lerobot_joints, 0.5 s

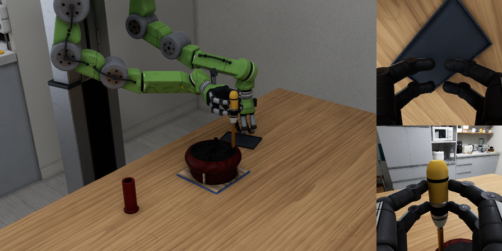R joints -44 -14 62 35 -64 -90 -147, 588 -49 257, 85 -53 -1, -53 -85 0, 22, tips 18 -20 145, 18 18 144, -18 18 144, -18 -20 145. L joints 0 -12 67 30 32 -104 -9, 508 197 35, 0 0 -100, -74 67 0, 10, tips 18 13 130, 18 -13 130, -18 -13 130, -18 13 131. Torso joints 752. Base. Camera 1258 -1321 883, -50 75 -43, 84 54 -4
{"right_j1.pos": -43.6, "right_j2.pos": -14.2, "right_j3.pos": 62.3, "right_j4.pos": 35.4, "right_j5.pos": -64.4, "right_j6.pos": -90.0, "right_j7.pos": -146.6, "right_grip.pos": 17, "right_thumb_x.pos": 18.2, "right_thumb_y.pos": -20.3, "right_thumb_z.pos": 144.9, "right_index_x.pos": 18.4, "right_index_y.pos": 17.7, "right_index_z.pos": 144.2, "right_middle_x.pos": -18.4, "right_middle_y.pos": 18.2, "right_middle_z.pos": 144.4, "right_ring_x.pos": -18.4, "right_ring_y.pos": -19.7, "right_ring_z.pos": 145.0, "left_j1.pos": -0.2, "left_j2.pos": -11.6, "left_j3.pos": 66.9, "left_j4.pos": 30.4, "left_j5.pos": 32.5, "left_j6.pos": -103.7, "left_j7.pos": -9.4, "left_grip.pos": 8, "left_thumb_x.pos": 18.0, "left_thumb_y.pos": 13.3, "left_thumb_z.pos": 130.2, "left_index_x.pos": 18.4, "left_index_y.pos": -13.1, "left_index_z.pos": 130.5, "left_middle_x.pos": -18.4, "left_middle_y.pos": -13.1, "left_middle_z.pos": 130.5, "left_ring_x.pos": -18.4, "left_ring_y.pos": 13.2, "left_ring_z.pos": 130.7, "t1.pos": 751.6, "forward.pos": 0.0, "left.pos": 0.0, "turn_left.pos": 0.0}

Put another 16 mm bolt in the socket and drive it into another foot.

{"right_j1.pos": -43.7, "right_j2.pos": -14.1, "right_j3.pos": 61.9, "right_j4.pos": 35.2, "right_j5.pos": -64.5, "right_j6.pos": -90.2, "right_j7.pos": -146.0, "right_grip.pos": 6, "right_thumb_x.pos": 19.2, "right_thumb_y.pos": 5.7, "right_thumb_z.pos": 132.9, "right_index_x.pos": 17.4, "right_index_y.pos": -19.2, "right_index_z.pos": 122.2, "right_middle_x.pos": -19.4, "right_middle_y.pos": -18.9, "right_middle_z.pos": 123.4, "right_ring_x.pos": -19.4, "right_ring_y.pos": 20.2, "right_ring_z.pos": 121.0, "left_j1.pos": -0.2, "left_j2.pos": -11.6, "left_j3.pos": 66.9, "left_j4.pos": 30.4, "left_j5.pos": 32.5, "left_j6.pos": -103.7, "left_j7.pos": -9.4, "left_grip.pos": 8, "left_thumb_x.pos": 18.0, "left_thumb_y.pos": 13.3, "left_thumb_z.pos": 130.2, "left_index_x.pos": 18.4, "left_index_y.pos": -13.2, "left_index_z.pos": 130.4, "left_middle_x.pos": -18.4, "left_middle_y.pos": -13.2, "left_middle_z.pos": 130.4, "left_ring_x.pos": -18.4, "left_ring_y.pos": 13.9, "left_ring_z.pos": 130.6, "t1.pos": 751.7, "forward.pos": 0.0, "left.pos": 0.0, "turn_left.pos": 0.0}
